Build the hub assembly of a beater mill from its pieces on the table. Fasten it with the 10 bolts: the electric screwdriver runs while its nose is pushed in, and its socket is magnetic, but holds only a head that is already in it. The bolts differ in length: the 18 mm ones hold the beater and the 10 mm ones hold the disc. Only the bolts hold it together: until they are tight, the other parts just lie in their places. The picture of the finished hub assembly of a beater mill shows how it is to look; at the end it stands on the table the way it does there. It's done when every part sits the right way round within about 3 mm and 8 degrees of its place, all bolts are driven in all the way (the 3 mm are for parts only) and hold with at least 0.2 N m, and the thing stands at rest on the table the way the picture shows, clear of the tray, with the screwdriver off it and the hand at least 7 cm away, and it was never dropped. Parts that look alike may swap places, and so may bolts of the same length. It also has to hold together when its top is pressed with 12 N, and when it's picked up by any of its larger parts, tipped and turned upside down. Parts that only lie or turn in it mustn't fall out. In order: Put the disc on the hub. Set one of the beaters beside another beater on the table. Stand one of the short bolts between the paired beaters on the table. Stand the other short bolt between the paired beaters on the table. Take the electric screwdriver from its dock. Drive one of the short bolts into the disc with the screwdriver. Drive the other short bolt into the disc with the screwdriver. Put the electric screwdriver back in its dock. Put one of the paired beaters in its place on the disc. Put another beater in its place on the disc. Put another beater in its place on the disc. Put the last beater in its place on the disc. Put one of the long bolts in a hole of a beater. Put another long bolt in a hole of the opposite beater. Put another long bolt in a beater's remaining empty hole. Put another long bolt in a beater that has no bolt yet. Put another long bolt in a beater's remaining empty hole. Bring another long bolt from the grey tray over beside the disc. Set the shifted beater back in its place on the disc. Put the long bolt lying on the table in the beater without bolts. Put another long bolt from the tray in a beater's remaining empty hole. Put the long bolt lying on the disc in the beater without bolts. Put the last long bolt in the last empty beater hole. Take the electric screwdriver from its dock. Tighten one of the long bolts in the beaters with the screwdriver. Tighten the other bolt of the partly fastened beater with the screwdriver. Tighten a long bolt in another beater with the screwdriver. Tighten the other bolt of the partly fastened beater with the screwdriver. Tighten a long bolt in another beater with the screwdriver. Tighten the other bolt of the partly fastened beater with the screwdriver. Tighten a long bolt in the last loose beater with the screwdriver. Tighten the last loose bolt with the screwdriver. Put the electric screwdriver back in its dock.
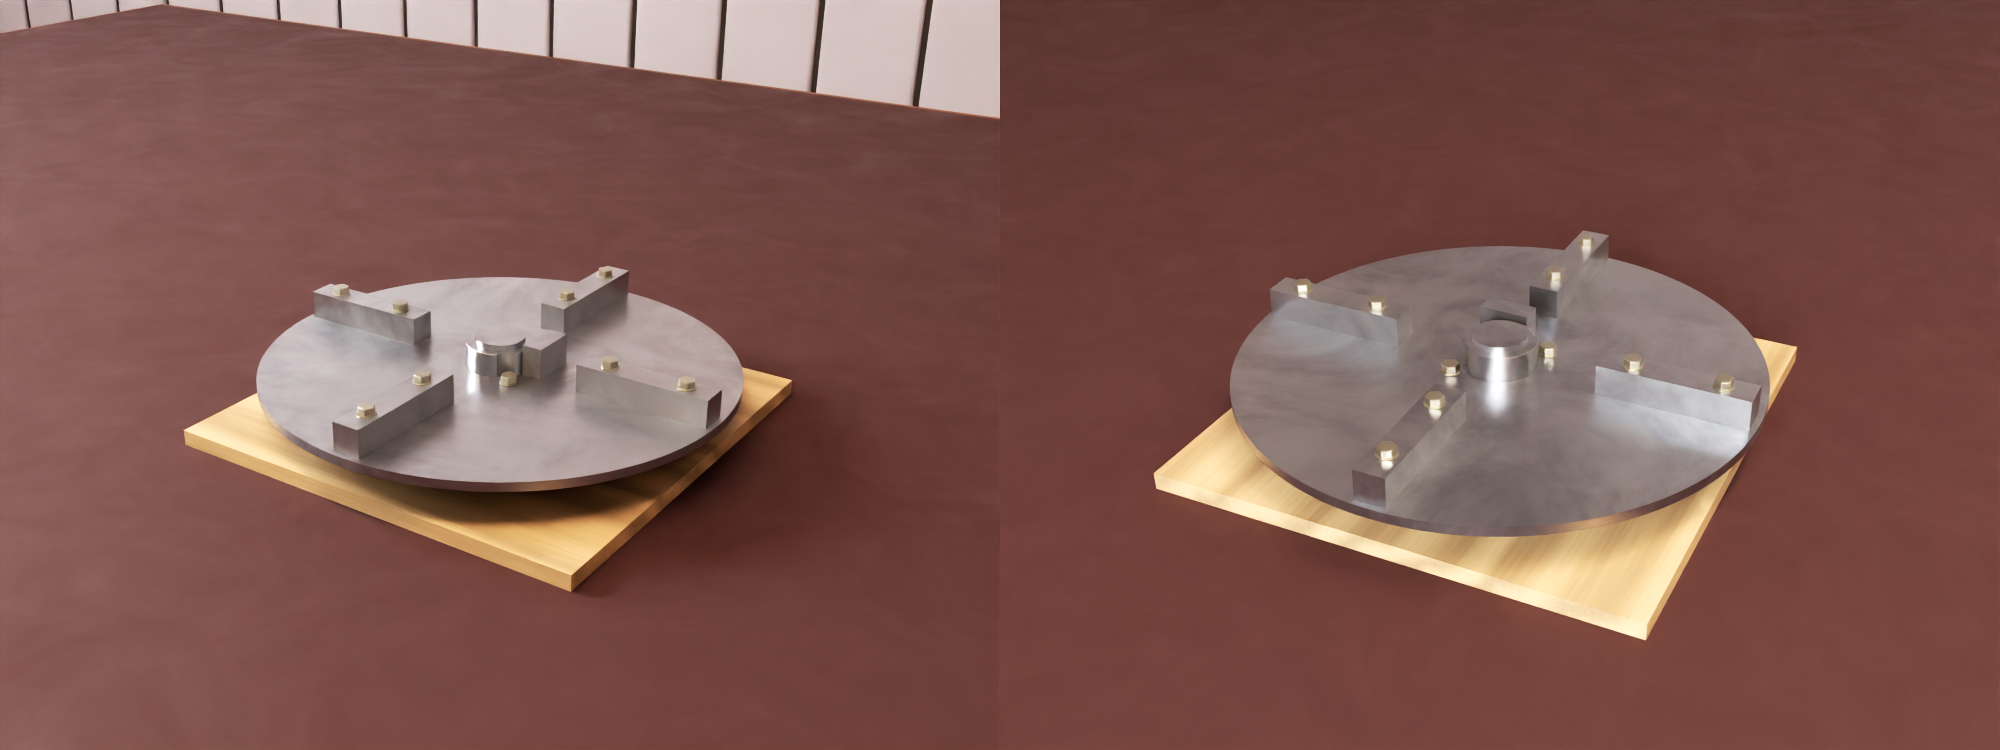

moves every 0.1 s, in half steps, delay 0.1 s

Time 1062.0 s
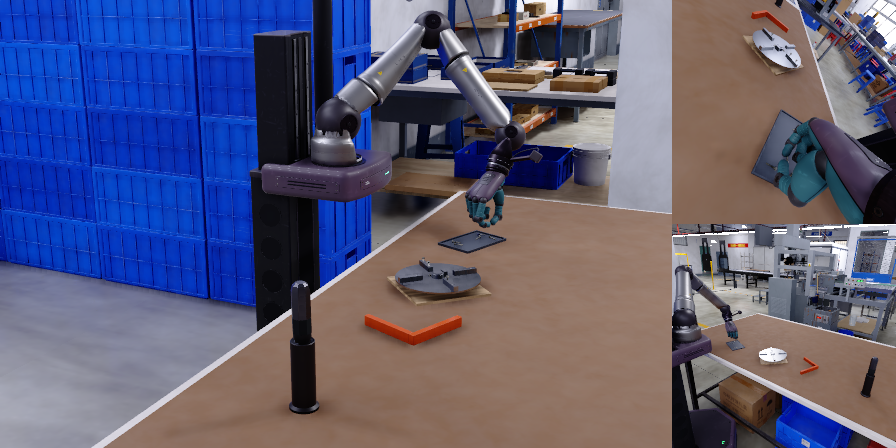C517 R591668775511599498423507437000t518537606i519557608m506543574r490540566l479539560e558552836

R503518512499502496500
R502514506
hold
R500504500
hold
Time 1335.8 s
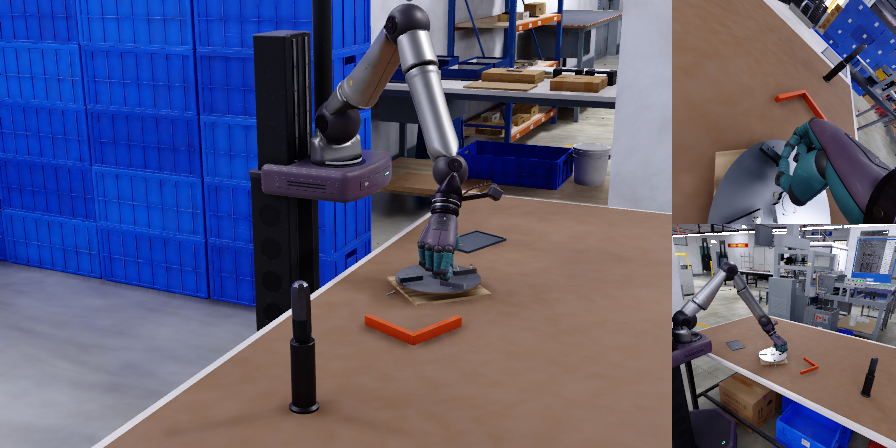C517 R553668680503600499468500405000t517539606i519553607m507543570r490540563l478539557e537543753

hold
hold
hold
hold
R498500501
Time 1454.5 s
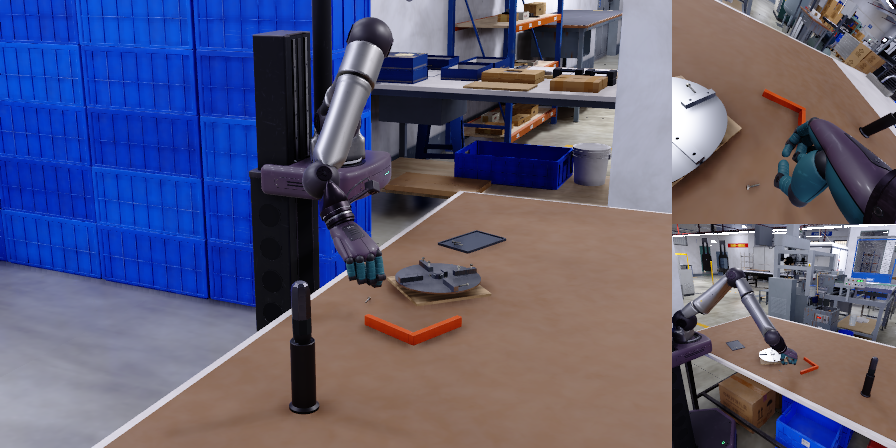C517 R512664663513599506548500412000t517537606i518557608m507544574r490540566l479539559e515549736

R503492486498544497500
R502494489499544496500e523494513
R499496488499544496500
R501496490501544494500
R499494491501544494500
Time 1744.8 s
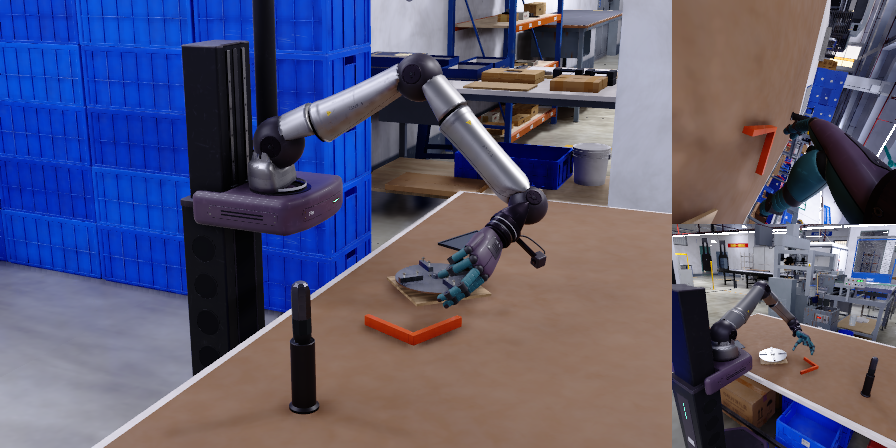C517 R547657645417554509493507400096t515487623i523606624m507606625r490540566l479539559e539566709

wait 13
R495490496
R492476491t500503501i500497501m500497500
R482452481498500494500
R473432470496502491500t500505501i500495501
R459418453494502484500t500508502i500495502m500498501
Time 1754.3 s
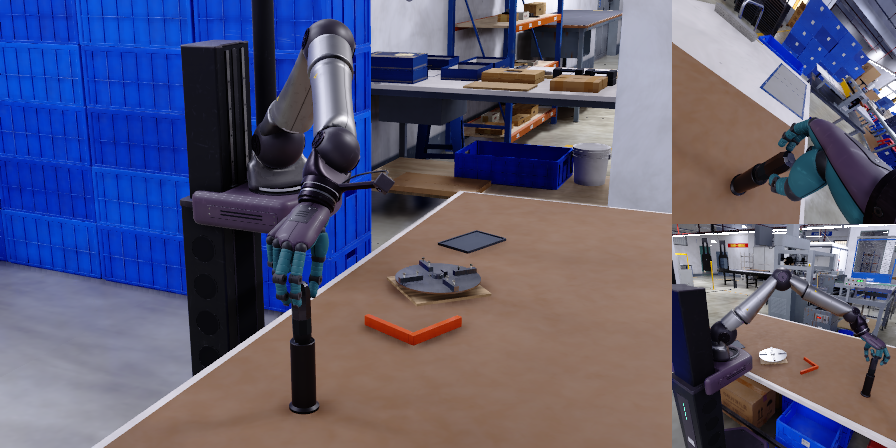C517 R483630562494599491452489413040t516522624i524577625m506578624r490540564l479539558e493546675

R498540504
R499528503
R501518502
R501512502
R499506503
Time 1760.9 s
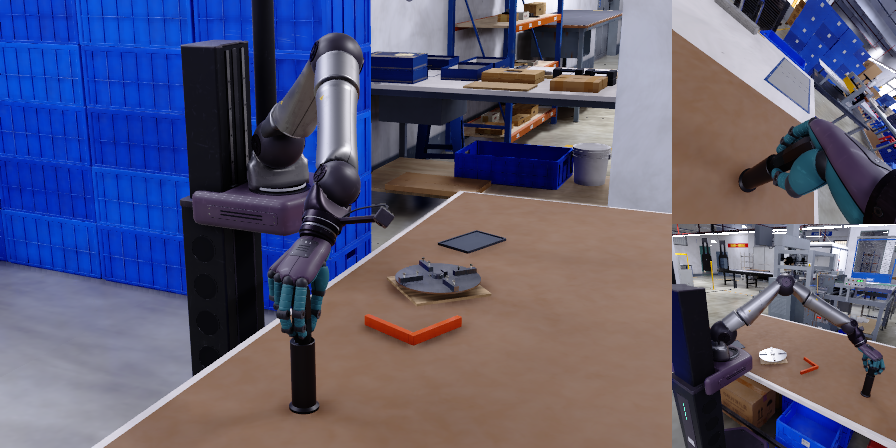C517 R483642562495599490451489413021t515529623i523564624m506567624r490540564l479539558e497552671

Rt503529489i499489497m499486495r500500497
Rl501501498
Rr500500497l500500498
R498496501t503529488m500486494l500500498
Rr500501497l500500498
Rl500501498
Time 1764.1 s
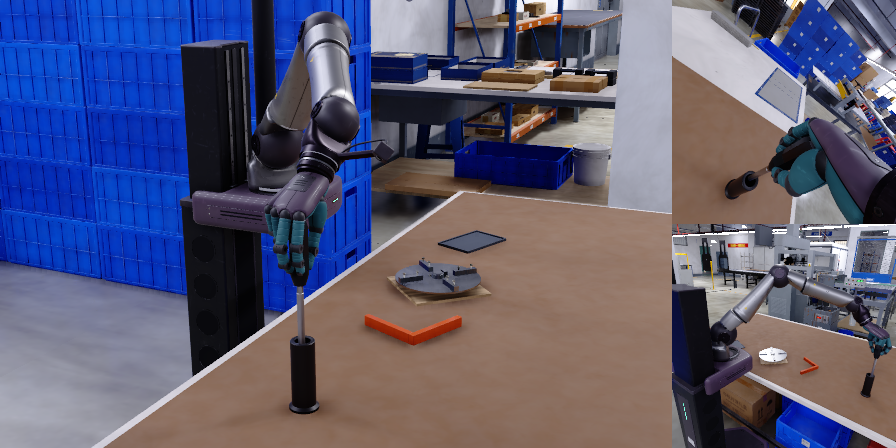C517 R483615562495599490451489414020t516530624i523564625m506567625r490543556l478542550e491542677

R497474502
R498486501
hold
hold
hold
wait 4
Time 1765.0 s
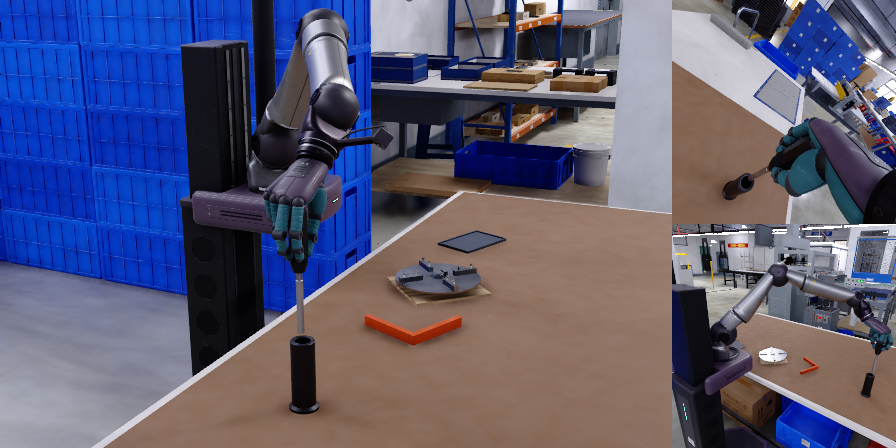C517 R483611562495599490451489414020t516530624i523564625m506567625r490543556l478542550e490541678

Rt500528489
hold
hold
hold
hold
Rt502528489
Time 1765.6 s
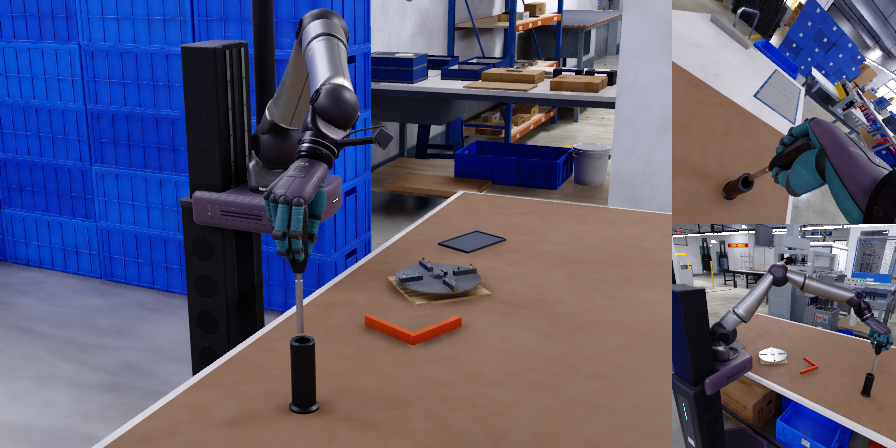C517 R483611562495599490451489414020t515530624i523564625m506567625r490543556l478542550e490541678

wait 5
Ri498489496
Rm500485494
hold
hold
Ri499489496
hold
hold
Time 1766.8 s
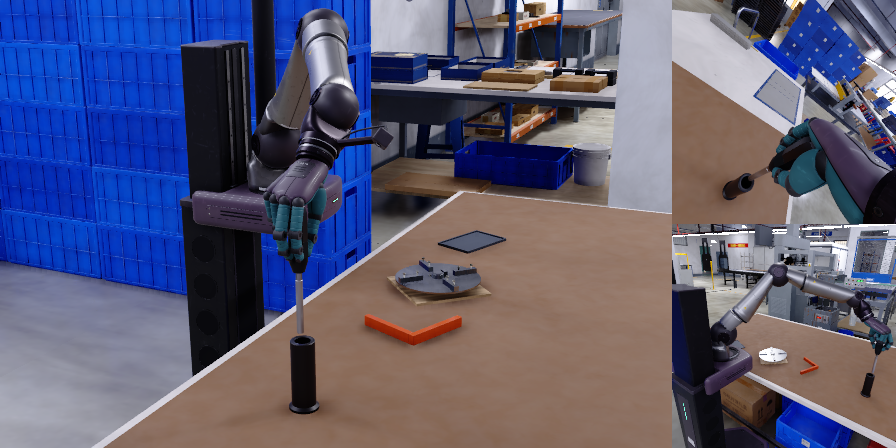C517 R483611562495599490451489414020t515530624i523564624m507567625r490543556l478542550e490541678

hold
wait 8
Rt503528489
hold
hold
hold
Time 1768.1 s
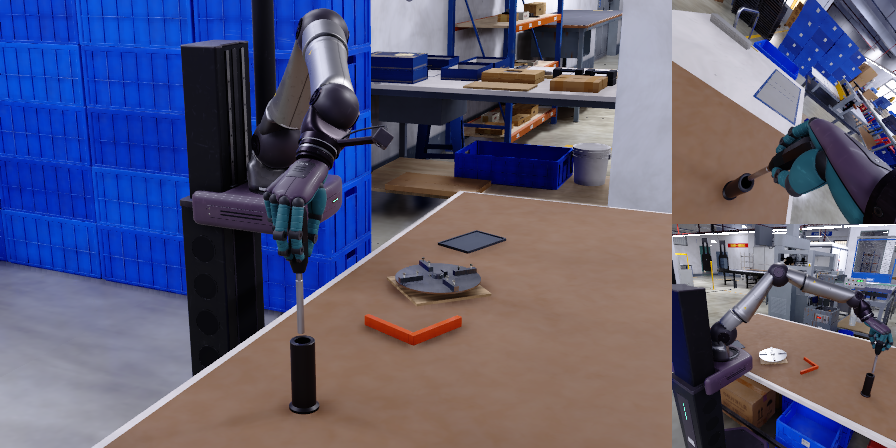C517 R483611562495599490451489414020t516530624i523563624m507567625r490543556l478542550e490541678

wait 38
Rm499485493
hold
hold
hold
hold
hold
hold
hold
hold
hold
hold
hold
hold
hold
hold
hold
hold
hold
hold
hold
hold
hold
hold
hold
hold
hold
hold
R500494507
R504490517
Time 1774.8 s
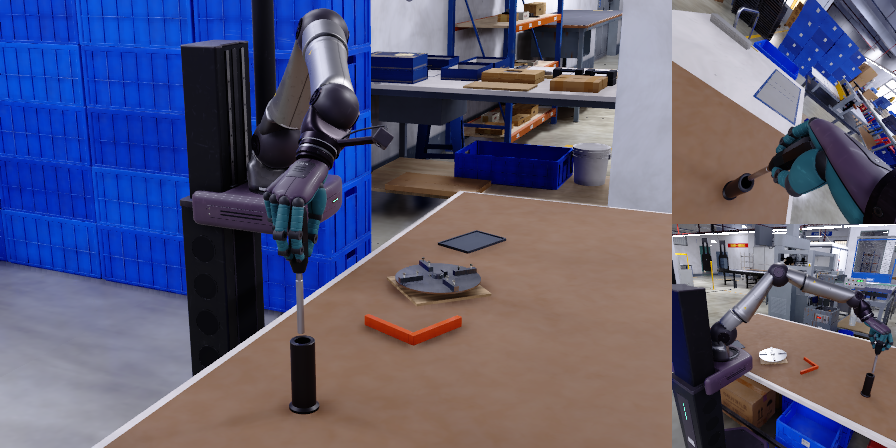C517 R483611562495599490451489414020t516530624i523563624m507567624r490543556l478542550e490541678

R509482532500502500500
R520478559500504500500
R528478582501508502500
R537486603500510500500
R540492610500510500500
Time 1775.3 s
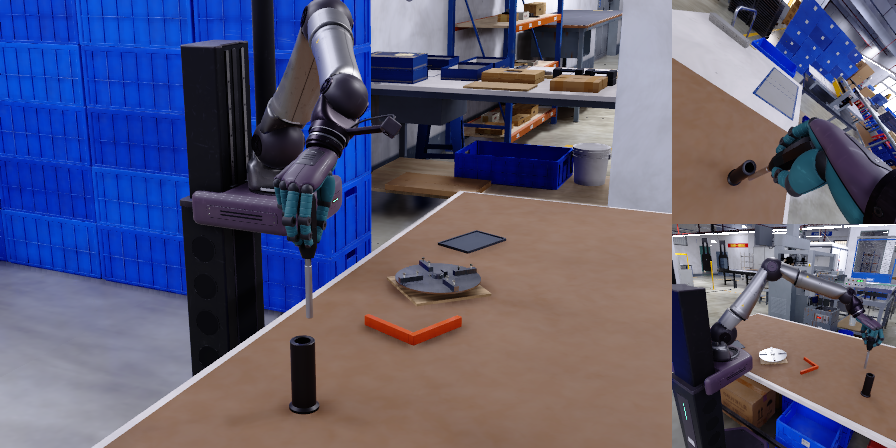C517 R487608573494599490448489415020t516530624i523563624m507567624r490543556l478542550e492536686

R541498612500510500500e512460583
R540500610501510502500
R540504610501510502500
R543508611501510502500
R542510614502510499500
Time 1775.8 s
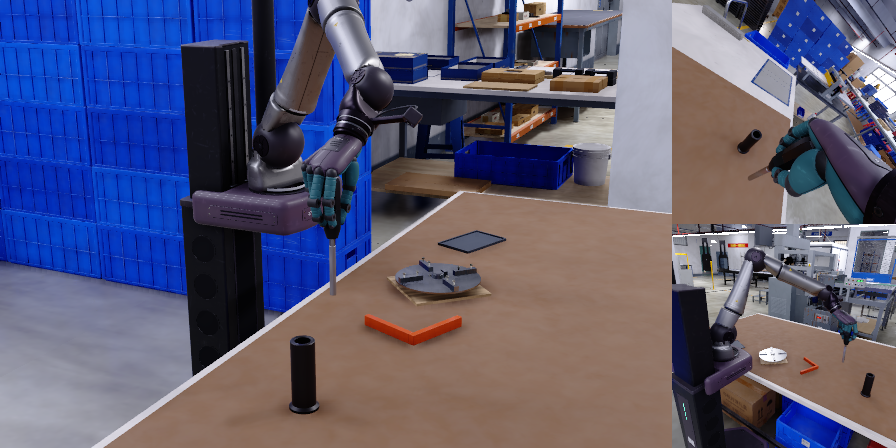C517 R496608597493599490442488419020t516530624i523563624m507567624r490543556l478542550e495527704

R541510612502510499500
R540508610502512499500t501528489
R541510608501512502500
R542512606501510502500
R542514606501510502500t502528489
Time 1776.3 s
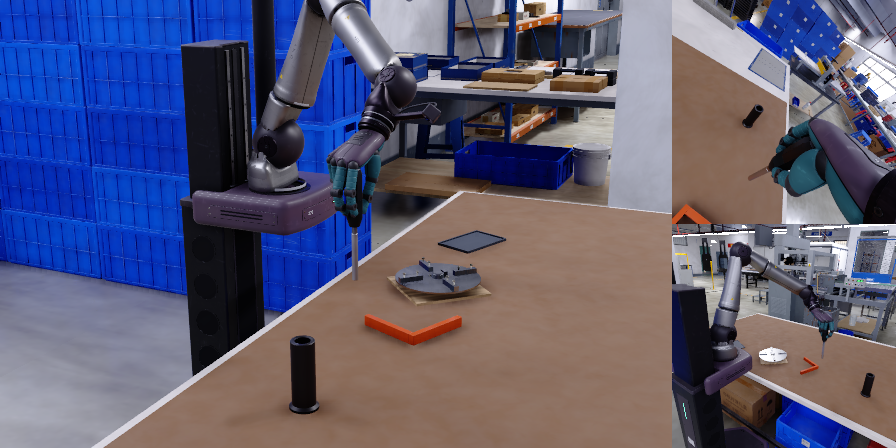C517 R506611621493599491435489424020t515530624i523563624m507567624r490543556l478542550e493523720

R541514605502510499500
R541514605502510499500
R540516603503510501500
R541518605501510502500
R543520604501510502500
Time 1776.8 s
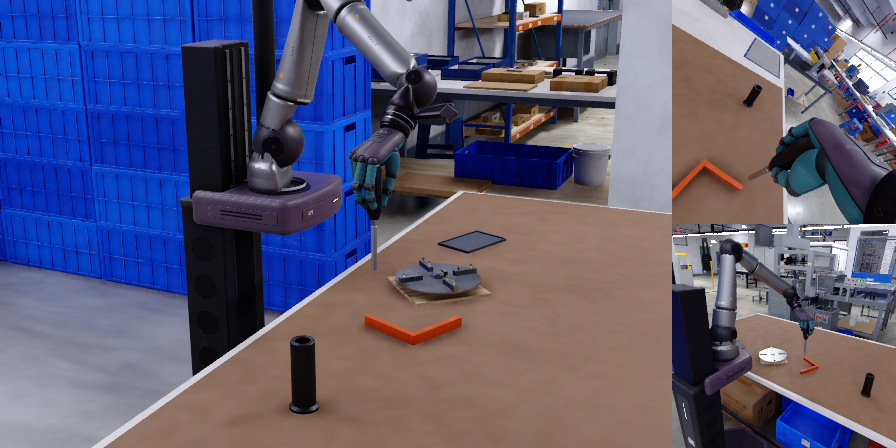C517 R515615644493599492430489429020t516530624i523563624m507567624r490543556l478542550e489520729

R541522605500510500500
R537522605502510499500
R535524606502510499500
R533524600503510501500
R532524592501510502500e517506511
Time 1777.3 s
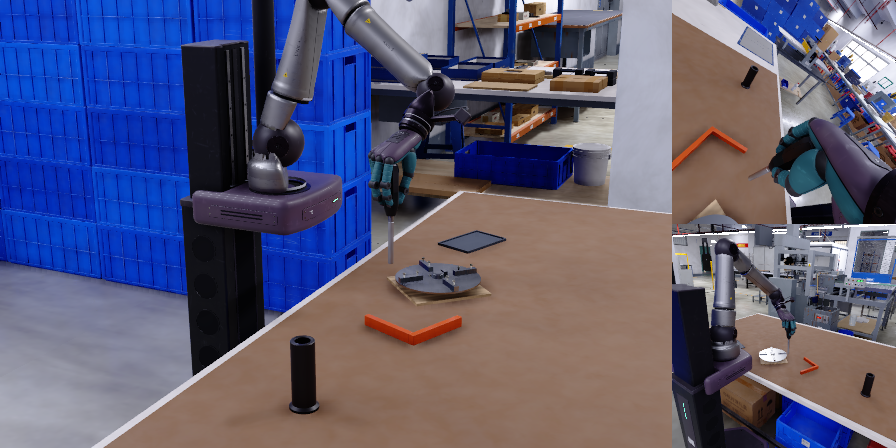C517 R524620668492599492425489435020t516530624i523563624m507567624r490543556l478542550e489520734

R528524578501508502500
R523520564502506499500
R518518548502504499500
R513516537
R507518529
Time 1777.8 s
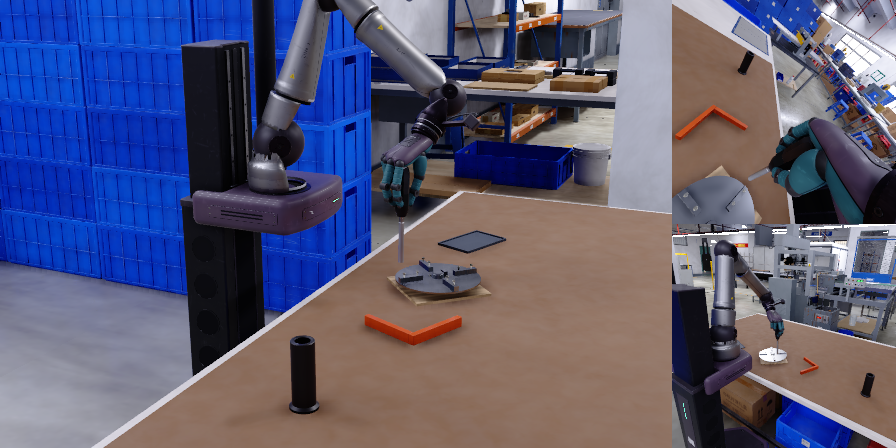C517 R530625683491599493422489439020t516530624i523563624m507567624r490543556l478542550e493521736

R504516521i498490497
R500514514502502499500
R500508507
hold
hold
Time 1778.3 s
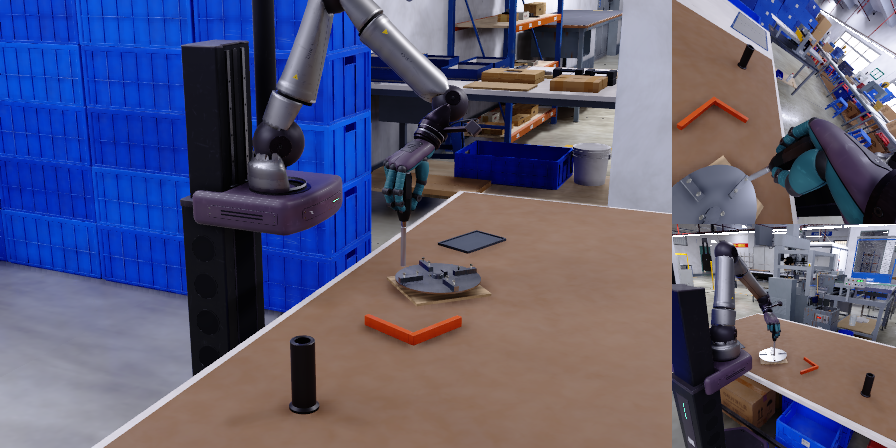C517 R532629687491599493421489440020t516530624i523564624m507567624r490543556l478542550e496522737

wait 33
Rt501527489
hold
hold
hold
hold
hold
hold
hold
hold
hold
Rm499484493
hold
hold
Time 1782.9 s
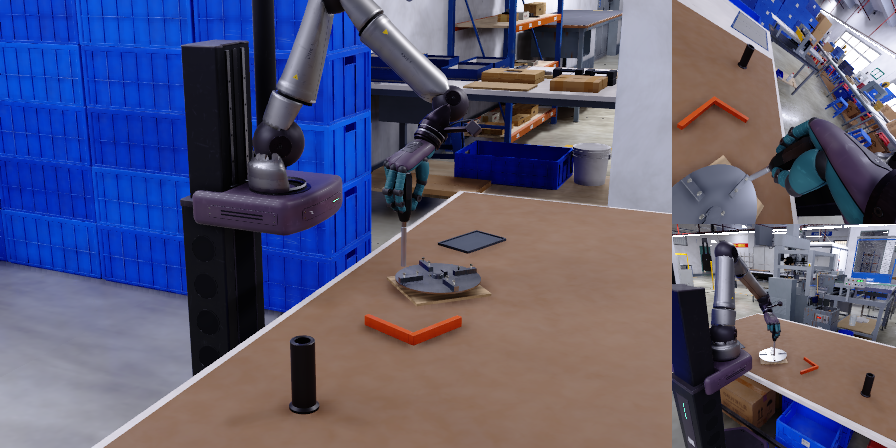C517 R532629687492599493421489440020t515530624i523564624m506567624r490543556l478542550e496523737

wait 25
R497498499
R499502498i499489496
R501506497
R502510496
R501512497i499490497
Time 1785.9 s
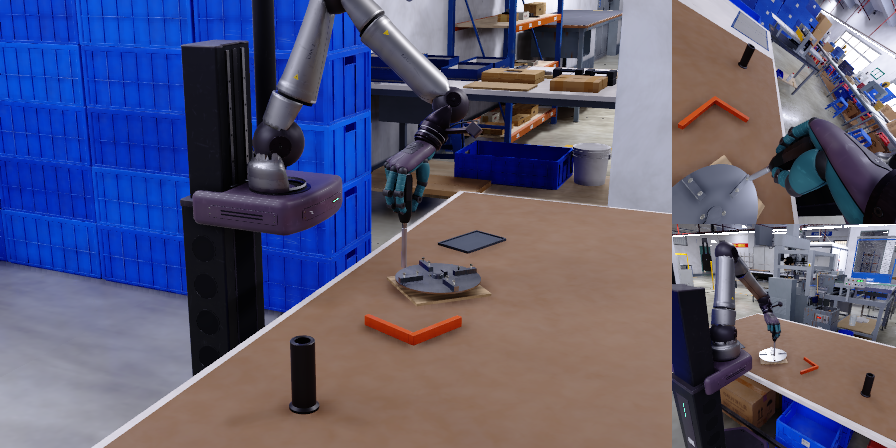C517 R532629687492599493421489440019t515530624i523563624m506567624r490543556l478542550e496523737

R498510497
R496506498
hold
R497500499500496500500
R498500501500482500500
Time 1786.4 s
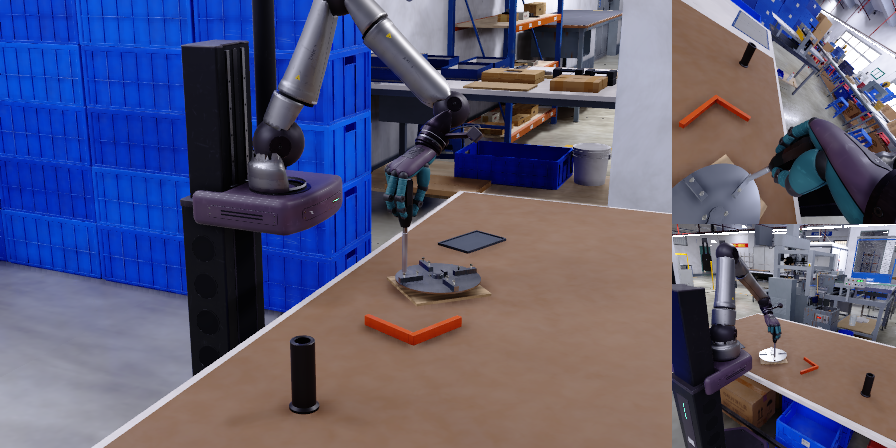C517 R532632687492599493421489440019t515530624i524563624m506567625r490543556l478542550e498524737

R498500501500468500500
R498498501500460500500
R498498501500456500500
R498498501500456500500
R498498501500456500500
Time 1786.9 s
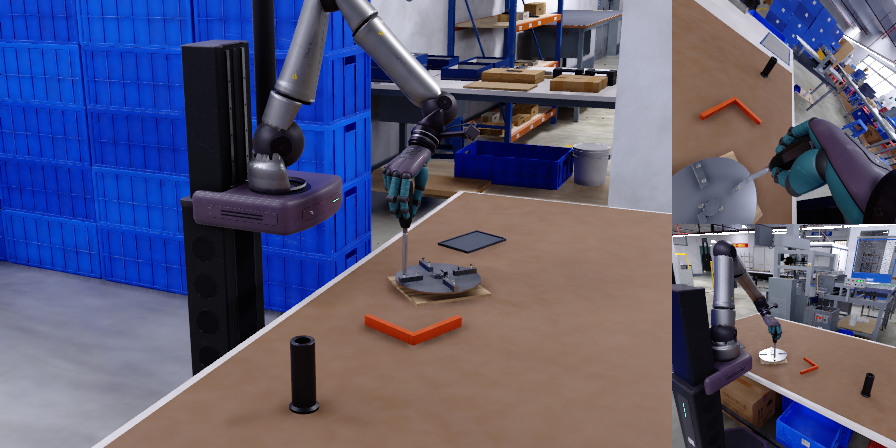C517 R533632687493599492439489421019t515530624i524563624m506567625r490543556l478542550e493522738

R497498502499458498500
R497498502499458498500
R495500503500458500500
R497500502500456500500
R497500502500456500500
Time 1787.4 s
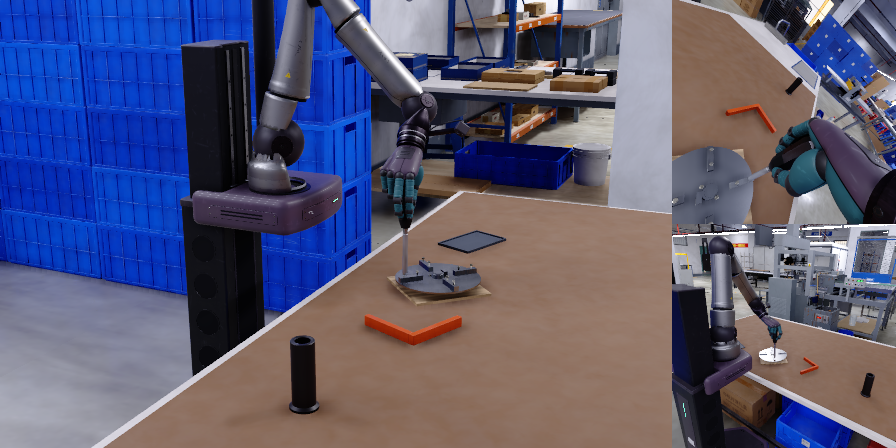C517 R532632687496599490468489406019t515530624i524563624m506567624r490543556l478542550e484519737

R497500502500462500500
R496500501500476500500
hold
hold
hold
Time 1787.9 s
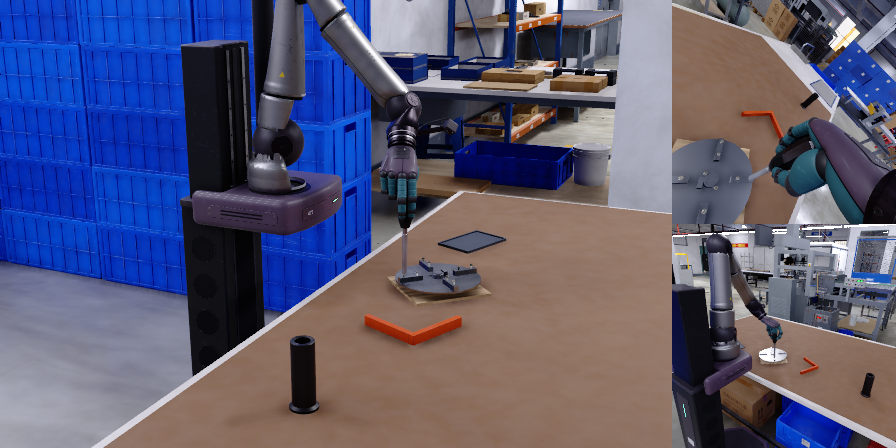C517 R532632688498599489489489401019t515530624i524563624m506567624r490543556l478542550e477517736

hold
hold
hold
hold
hold
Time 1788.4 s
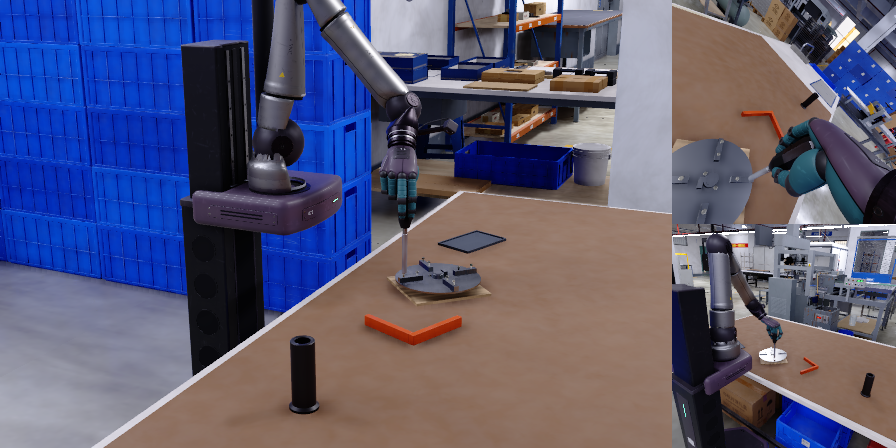C517 R532632688498599489488489401019t515530624i524563624m506567624r490543556l478542550e477517736

hold
hold
hold
hold
hold
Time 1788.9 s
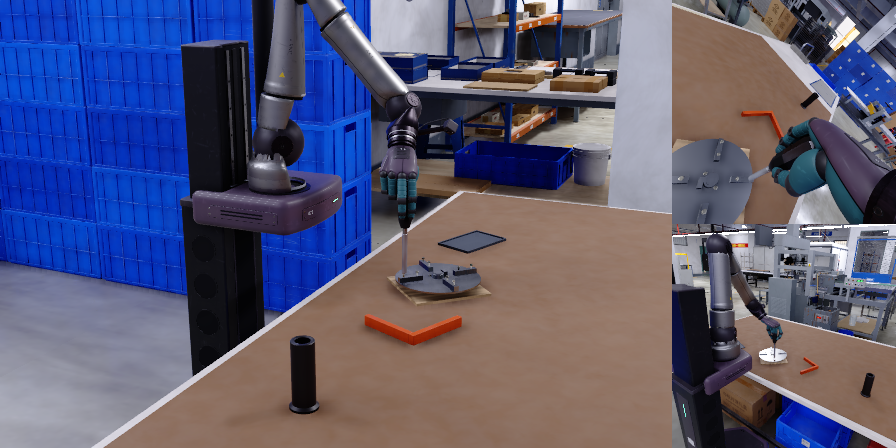C517 R532632688498599489488489401019t515530624i524563624m506567624r490543556l478542550e477517736

hold
hold
hold
hold
hold
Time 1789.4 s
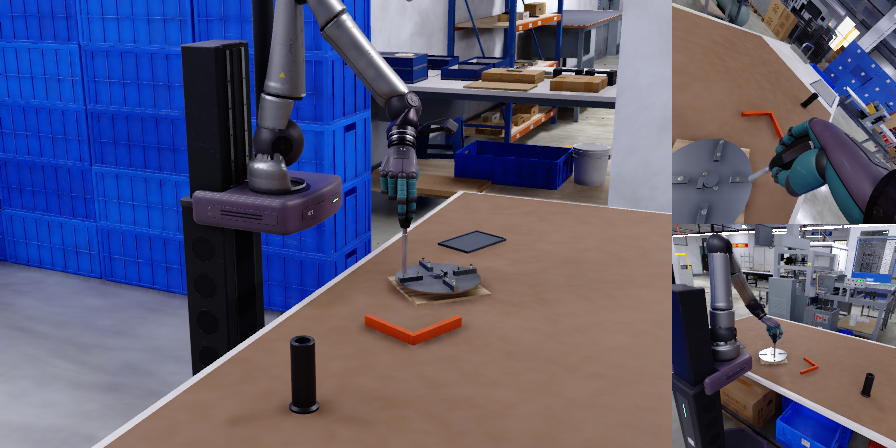C517 R532632688498599489488489401019t515530624i524563624m506567624r490543556l478542550e477517736

hold
hold
hold
hold
Ri498490496
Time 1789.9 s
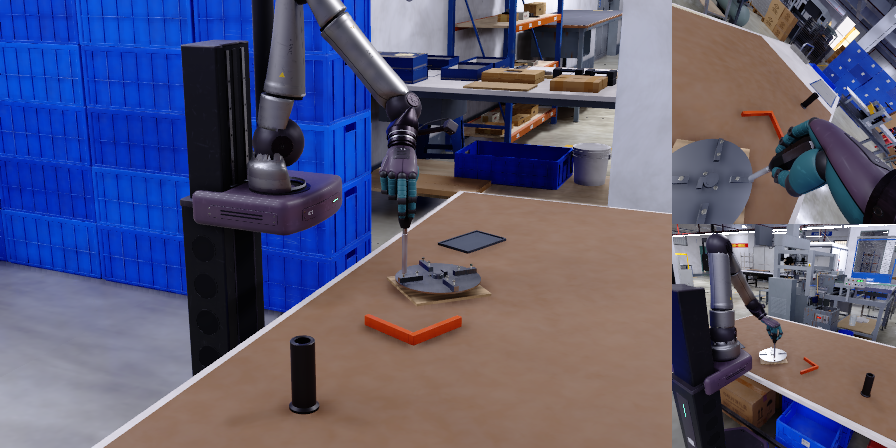C517 R532632688498599489488489401019t515530624i524563624m506567624r490543556l478542550e477517736

hold
hold
hold
hold
hold
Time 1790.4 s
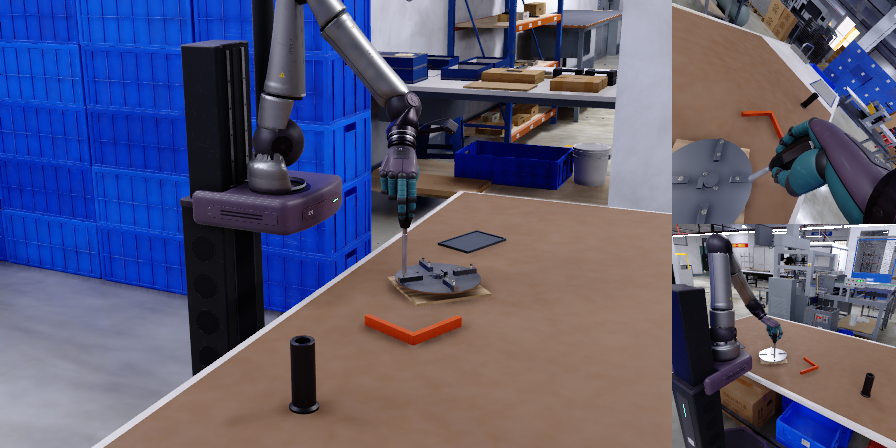C517 R532632688498599489488489401019t515530624i524563624m506567624r490543556l478542550e477517736

hold
hold
Rt502527489
hold
hold
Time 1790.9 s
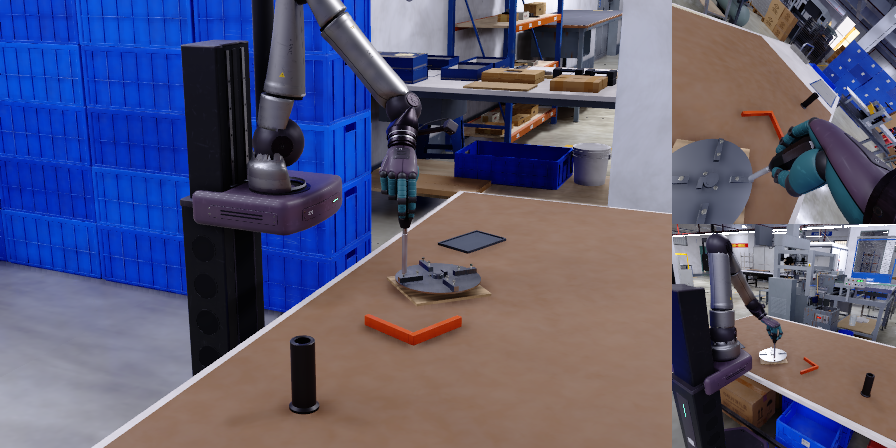C517 R532632688498599489488489401019t515530624i524563624m506567624r490543556l478542550e477517736

hold
hold
hold
R499496498
R498490497
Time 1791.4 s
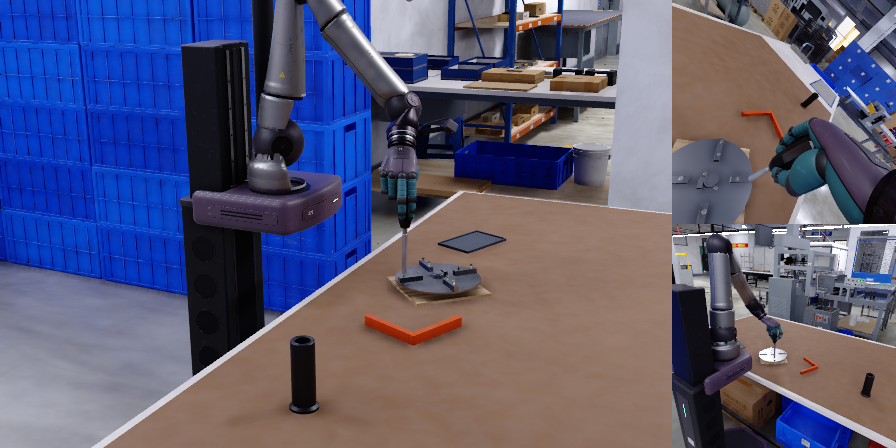C517 R532632688498599489488489401019t515530624i524563624m506567624r490543556l478542550e477517736

R497484495
R494480494
R494482494
hold
hold
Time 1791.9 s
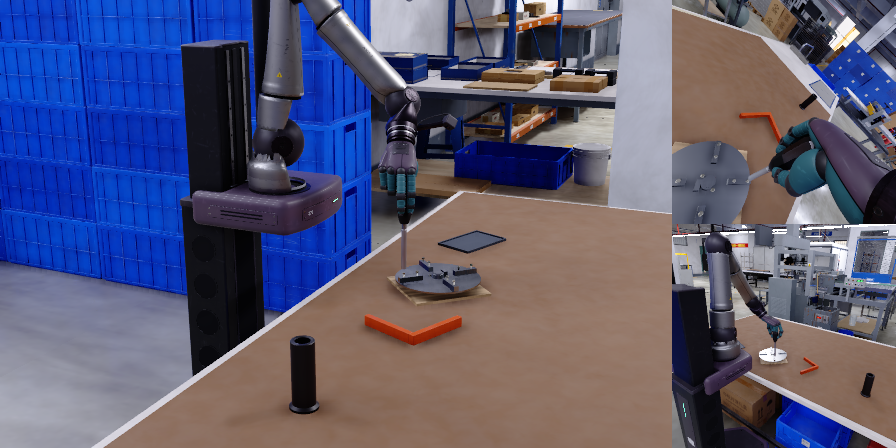C517 R532629687499599489488489401019t515530624i524563624m506567624r490543556l478542550e474517735

hold
hold
hold
hold
hold
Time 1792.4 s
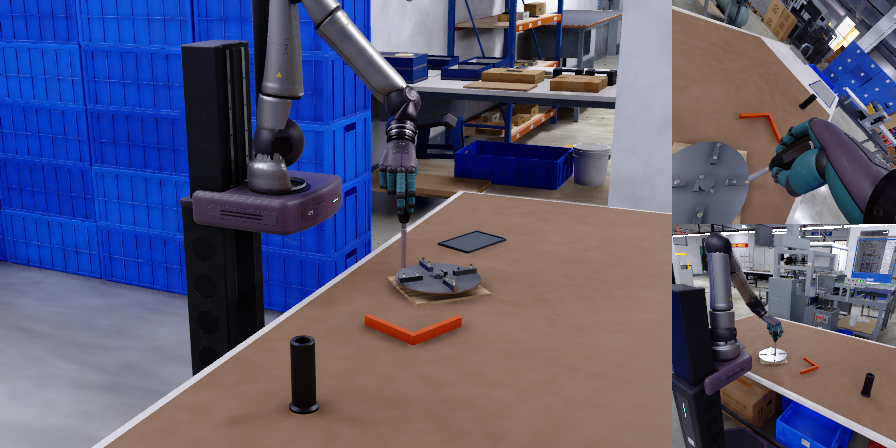C517 R532629687498599489488489401019t515530624i524563624m506567624r490543556l478542550e474517735

hold
hold
hold
hold
hold
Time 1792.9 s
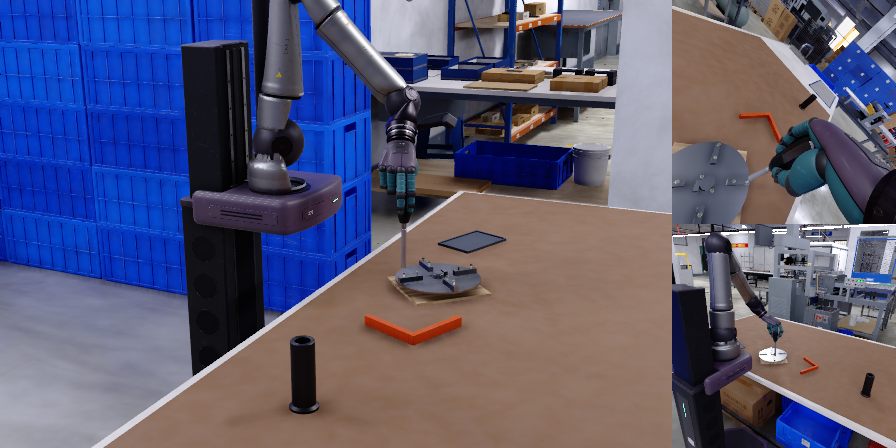C517 R532629687498599489488489401019t515530624i524563624m506567624r490543556l478542550e474517735

hold
hold
hold
hold
hold
